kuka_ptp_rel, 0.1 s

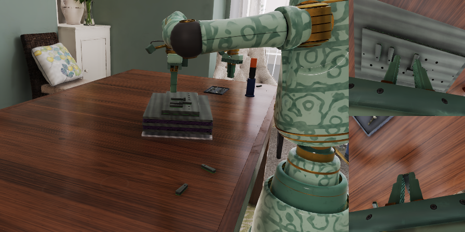R joints 71 78 -72 69 115 -92 -51, 449 -619 55, 0 0 -100, 93 -37 0, 11. L joints 91 35 -82 104 121 -116 129, 495 141 134, 0 0 -100, 38 -93 -1, 28. Torso joints 251. Base. Camera 99 1163 391, 34 -89 -31, -93 -37 4

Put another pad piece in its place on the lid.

R: PTP_REL {A1 0.92, A2 0.65, A3 0.64, A4 4.81, A5 0.71, A6 -2.89, A7 1.72}
R: GRIP(0.2)
L: PTP_REL {A1 0.52, A2 4.20, A3 -0.17, A4 3.20, A5 0.65, A6 0.40, A7 1.40}
